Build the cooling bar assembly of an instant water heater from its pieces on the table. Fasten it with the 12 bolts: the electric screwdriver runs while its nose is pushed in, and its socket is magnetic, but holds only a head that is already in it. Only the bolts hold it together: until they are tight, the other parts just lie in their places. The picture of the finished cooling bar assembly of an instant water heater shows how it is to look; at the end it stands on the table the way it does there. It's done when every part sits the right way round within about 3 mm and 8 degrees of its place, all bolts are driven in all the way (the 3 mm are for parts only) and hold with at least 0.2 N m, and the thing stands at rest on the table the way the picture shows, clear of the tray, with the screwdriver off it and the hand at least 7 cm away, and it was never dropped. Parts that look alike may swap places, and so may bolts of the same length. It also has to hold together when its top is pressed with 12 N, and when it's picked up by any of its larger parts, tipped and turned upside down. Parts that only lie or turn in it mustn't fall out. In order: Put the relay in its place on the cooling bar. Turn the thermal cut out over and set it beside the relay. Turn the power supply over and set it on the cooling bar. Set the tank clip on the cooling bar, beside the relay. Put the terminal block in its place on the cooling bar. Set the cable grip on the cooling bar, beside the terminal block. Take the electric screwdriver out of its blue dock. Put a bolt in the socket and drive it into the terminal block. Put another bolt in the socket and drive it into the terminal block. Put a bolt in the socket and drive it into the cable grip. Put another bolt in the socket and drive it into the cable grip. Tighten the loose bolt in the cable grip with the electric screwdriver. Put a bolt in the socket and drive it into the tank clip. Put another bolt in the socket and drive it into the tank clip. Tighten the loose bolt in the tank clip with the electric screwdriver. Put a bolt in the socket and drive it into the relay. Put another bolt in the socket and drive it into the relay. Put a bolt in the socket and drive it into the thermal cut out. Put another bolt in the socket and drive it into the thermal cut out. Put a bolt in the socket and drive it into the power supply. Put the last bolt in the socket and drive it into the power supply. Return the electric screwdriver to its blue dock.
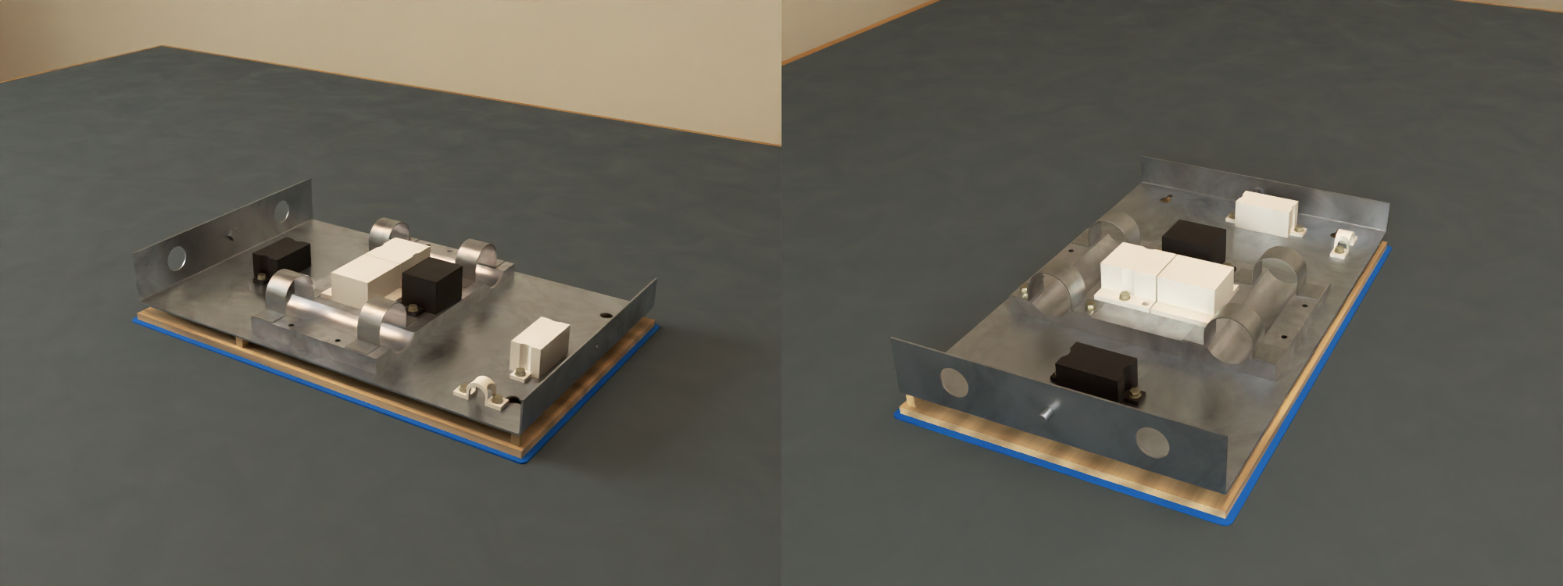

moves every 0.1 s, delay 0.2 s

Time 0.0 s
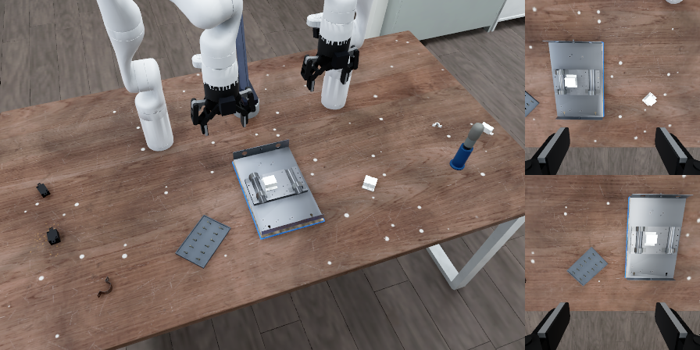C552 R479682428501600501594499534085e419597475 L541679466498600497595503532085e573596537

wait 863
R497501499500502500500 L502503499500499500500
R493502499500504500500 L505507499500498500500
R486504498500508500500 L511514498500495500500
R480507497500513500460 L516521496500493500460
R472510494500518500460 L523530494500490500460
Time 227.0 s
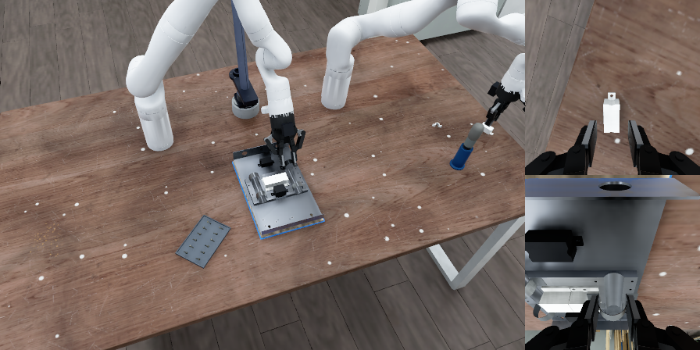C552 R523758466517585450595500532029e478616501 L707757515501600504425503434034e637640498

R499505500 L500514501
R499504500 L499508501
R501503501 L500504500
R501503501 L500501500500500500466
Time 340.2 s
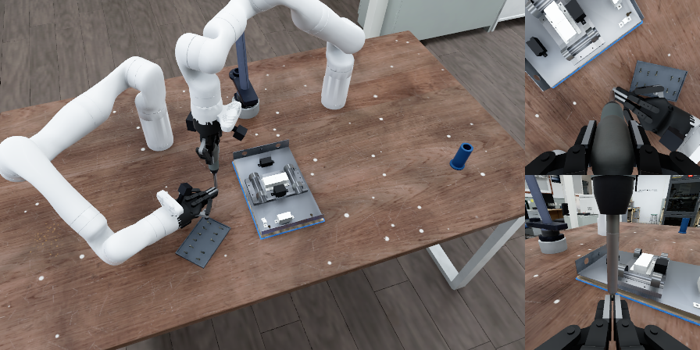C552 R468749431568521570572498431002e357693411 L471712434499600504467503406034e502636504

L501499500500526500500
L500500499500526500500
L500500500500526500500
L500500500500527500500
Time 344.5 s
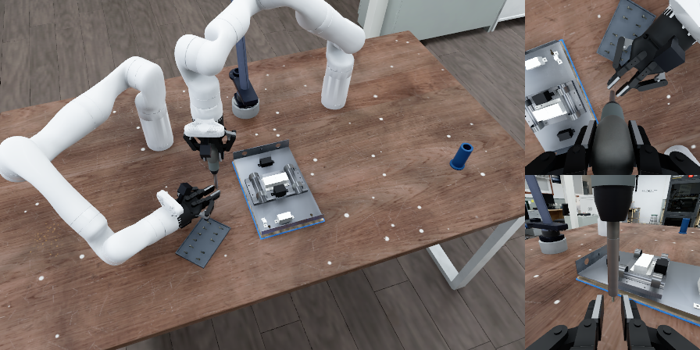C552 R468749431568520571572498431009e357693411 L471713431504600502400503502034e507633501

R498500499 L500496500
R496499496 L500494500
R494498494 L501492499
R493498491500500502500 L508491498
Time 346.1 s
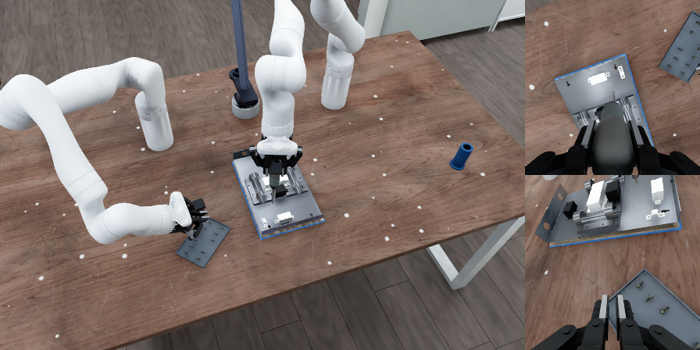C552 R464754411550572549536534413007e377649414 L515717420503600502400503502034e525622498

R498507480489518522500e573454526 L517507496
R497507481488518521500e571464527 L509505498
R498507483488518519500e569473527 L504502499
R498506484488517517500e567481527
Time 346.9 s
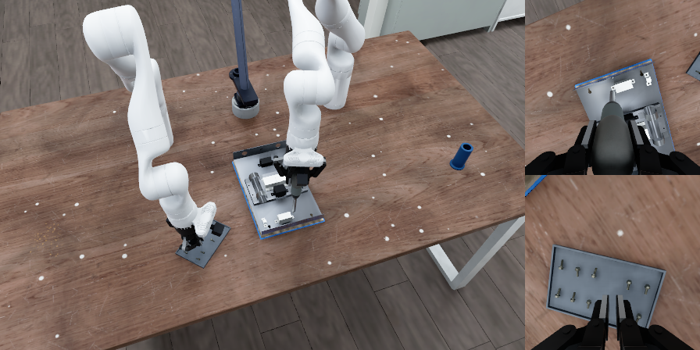C552 R461762393511599508471511405007e430620432 L527722417503600502400503502034e529622494

hold
hold
hold
hold
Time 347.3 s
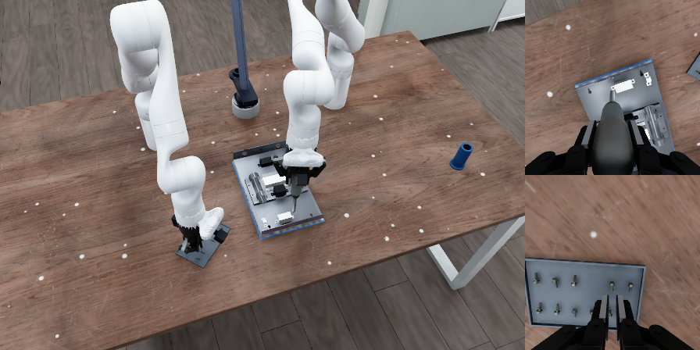C552 R460763390501600499460500408007e440619436 L527722417503600502400503502034e529622494

hold
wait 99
L500501500
L500504499
L499507499
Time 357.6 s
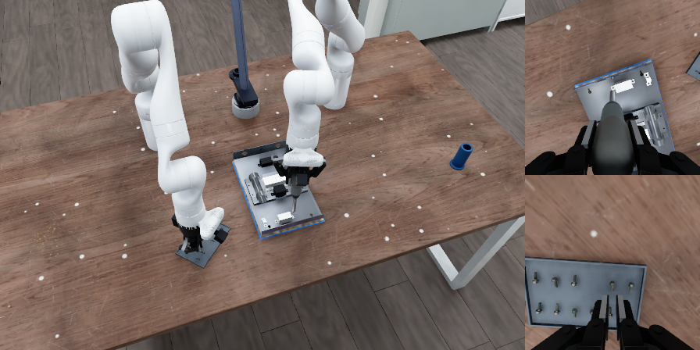C552 R460764390501600499460500408007e440619436 L527722417503600502400503502034e529622494

L499509499
L500508500
L500507500
L500504500
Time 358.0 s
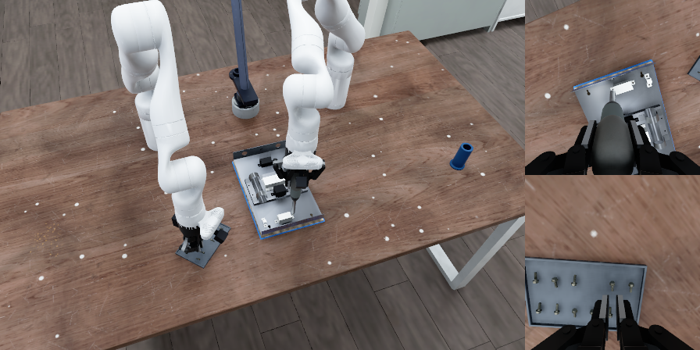C552 R460764390501600499460500408007e440619436 L527725417503600502400503502034e529623493

L500502500
L500502500
L500502500
hold
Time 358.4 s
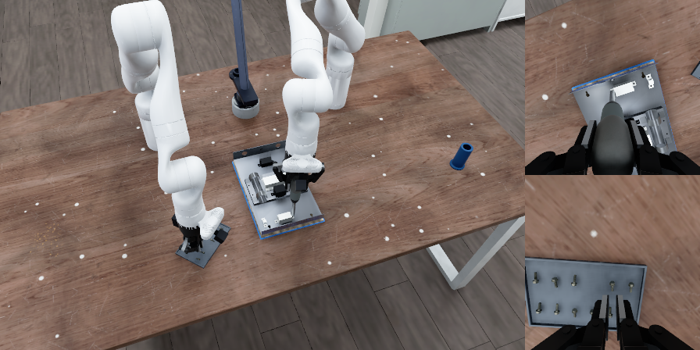C552 R460764390501600499460500408007e440619436 L527727417503600502400503502034e528623493

L500500500
hold
hold
hold
hold
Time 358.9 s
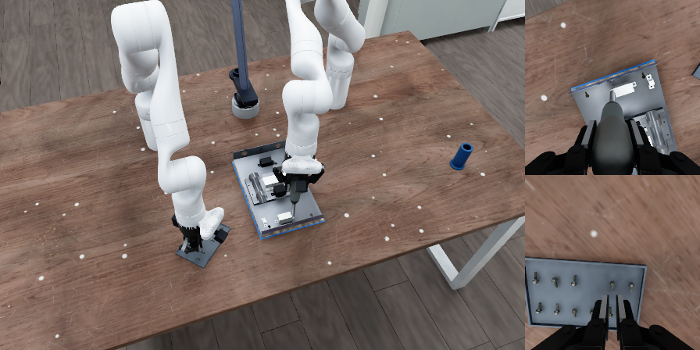C552 R460764390501600499460500408007e440619436 L527728417503600502400503502034e528624493

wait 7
L500500500
hold
L499501501
L499502501
hold
hold
hold
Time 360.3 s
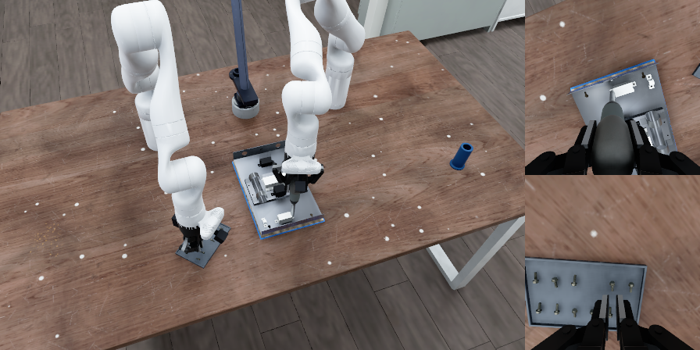C552 R460763390501600499460500408007e440619436 L527729417503600502400503502034e528624493

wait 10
L501500499
hold
L501500498
hold
hold
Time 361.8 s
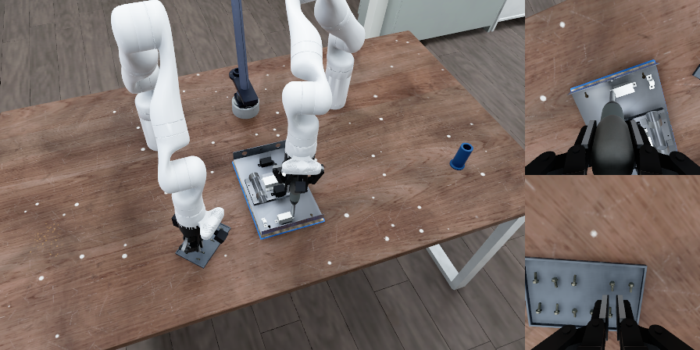C552 R460764390501600499460500408007e440619436 L527729417503600502400503502034e528624492

L500500500
hold
hold
L500500500499500500500
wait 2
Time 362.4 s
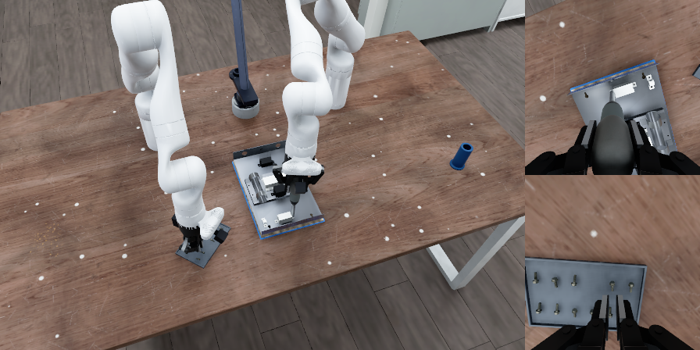C552 R460763390501600499460500408007e440619436 L527729417503600503400503502034e528624492

hold
hold
hold
hold
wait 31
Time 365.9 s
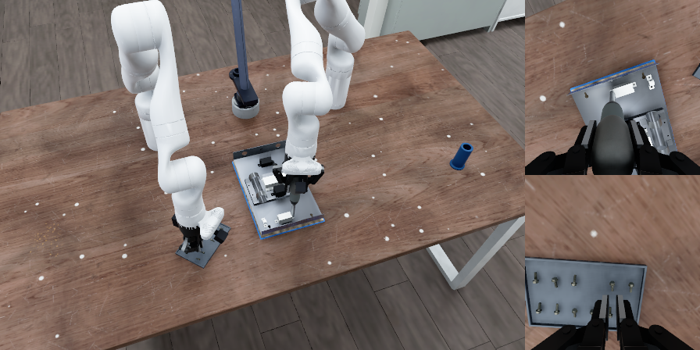C552 R460763390501600499460500408007e440619436 L527729417503600503400503502034e528624492

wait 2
R500501500 L500500500
R500502500 L500501500
R500505500500499500500 L500502500
R500507500 L500504500
R500508500 L500506500
R501507500499499500500 L500506500
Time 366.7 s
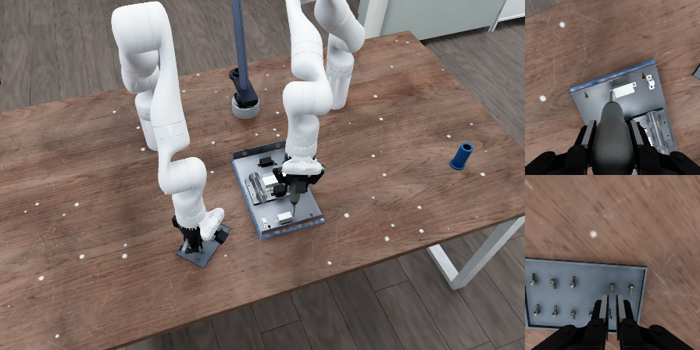C552 R460765390501600499461500408007e440620435 L527729417503600502400503502034e528624492

R501507500 L500506500
R500506501
R499504500
R500502500
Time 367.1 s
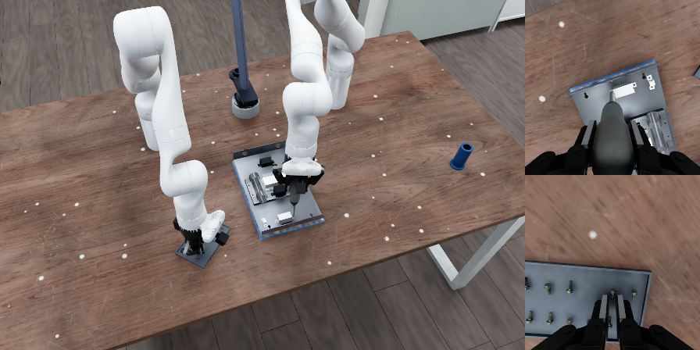C552 R460768390501600498462499408007e441622434 L527730417503600502400503502034e528624492

hold
R500501500 L500505501
R500501500500500500492
hold
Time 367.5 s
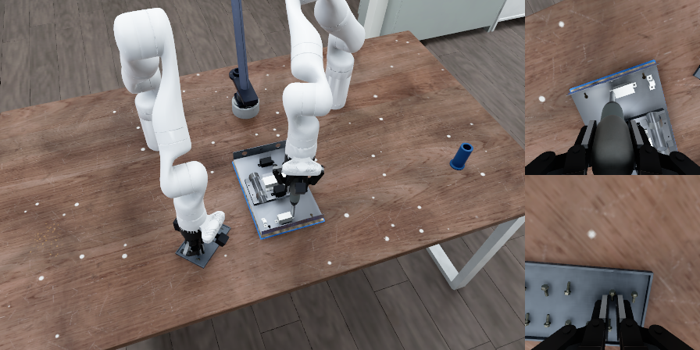C552 R460769390501600498462499408007e441622433 L527730417503600502400503502034e528624492

L500505500
hold
hold
hold
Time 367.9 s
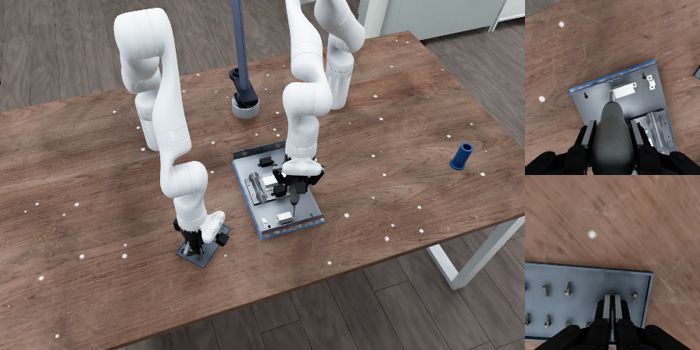C552 R460769390501600498462499408002e441622433 L527730417503600502400503502034e528624492

hold
L500505500
R500499500
R500495500
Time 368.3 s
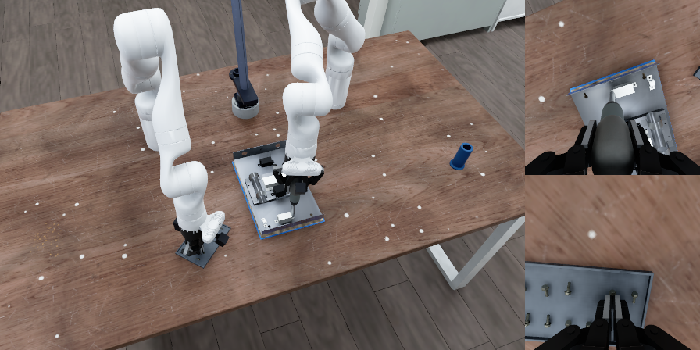C552 R460769390501600498462499408002e441622433 L527730417503600502400503502034e528624492

R500490500 L500506500
R501487500
R501489500
hold
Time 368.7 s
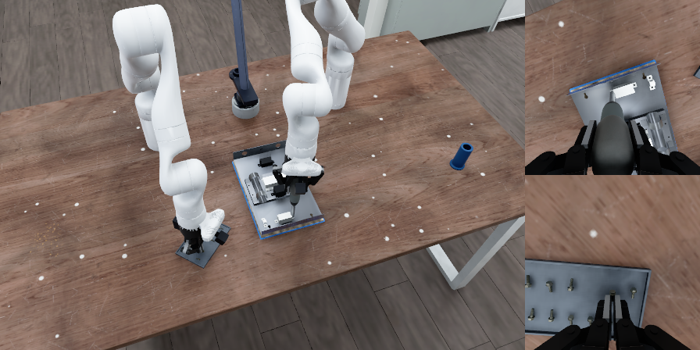C552 R460766390501600498462499408002e441621434 L527730417503600502400503502034e528624492

R500499500
hold
L500506500
hold
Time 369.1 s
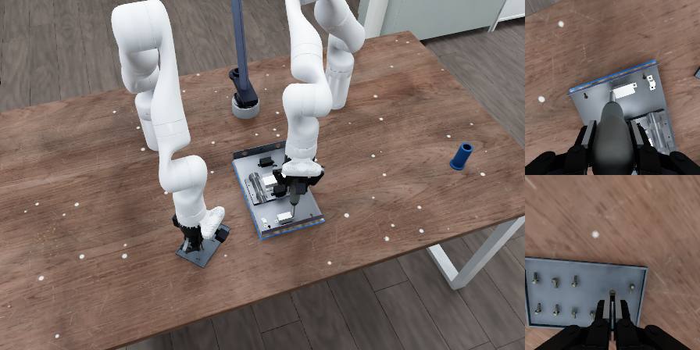C552 R460764390501600498462499408002e440619436 L527730417503600502400503502034e528624492

hold
hold
hold
hold
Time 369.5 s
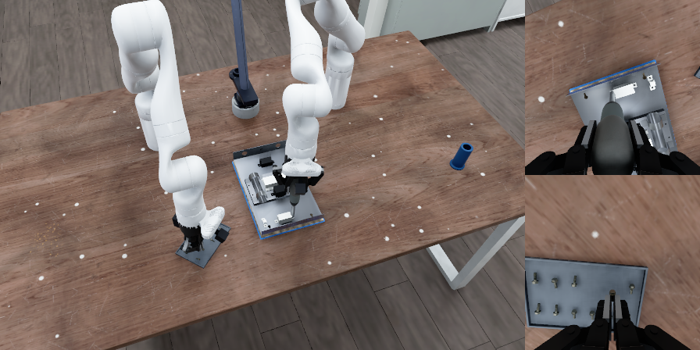C552 R460764390501600498462499408002e440619436 L527731417503600502400503502034e528624492

hold
hold
hold
hold
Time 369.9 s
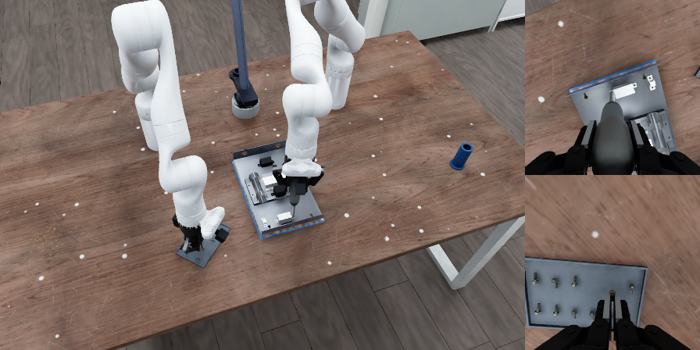C552 R460764390501600498462499408002e440619436 L527731417503600502400503502034e528624492

hold
hold
L500506500
hold
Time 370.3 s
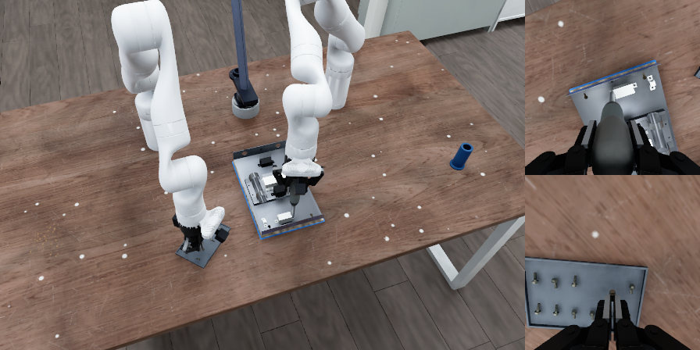C552 R460764390501600498462499408002e440619436 L527731417503600502400503502034e528624492

hold
hold
hold
hold
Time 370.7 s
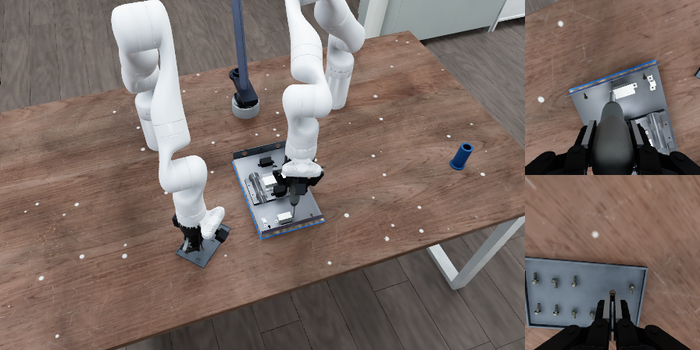C552 R460764390501600498462499408002e440619436 L527731417503600503400503502034e528624492

hold
hold
hold
hold
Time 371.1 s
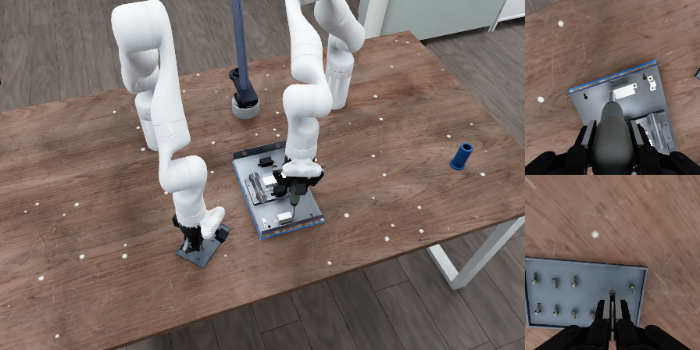C552 R460764390501600498462499408002e440619436 L527731417503600502400503501034e528624492

hold
hold
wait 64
R500500502502499499500 L500503500
R501499504503497497500 L500501500
